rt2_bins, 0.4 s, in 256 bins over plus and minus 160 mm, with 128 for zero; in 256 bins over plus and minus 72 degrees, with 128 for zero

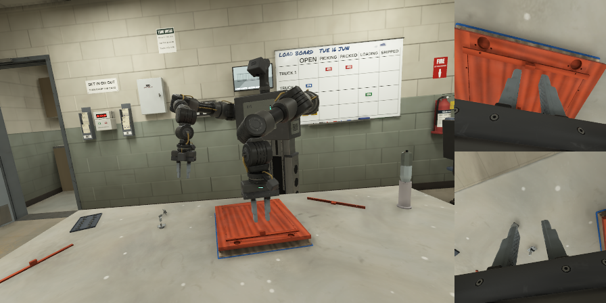R 602 -159 164, 14 -5 -99, -55 83 -12, 34. L 677 316 100, 1 0 -100, 71 -71 0, 28. Base. Camera 1219 662 428, -75 -64 -16, -64 77 -9

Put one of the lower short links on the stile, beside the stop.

0 170 118 88 140 125 66 176 128 128 128 128 128 128 191 128 128 128
